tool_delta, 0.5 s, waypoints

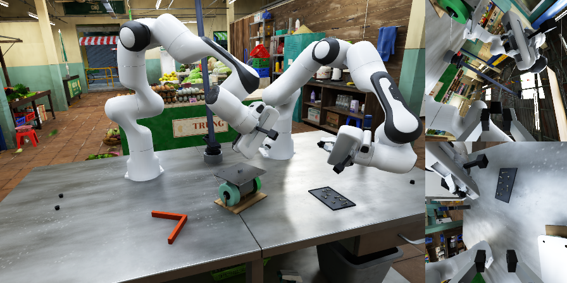R 194 312 926, 72 67 20, -58 73 -36, 27. L 392 329 937, -91 -19 38, -7 -82 -57, 15. Camera 541, -1 31 95, 100 5 0

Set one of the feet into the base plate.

R512476511523508464500 L496524551476485527485
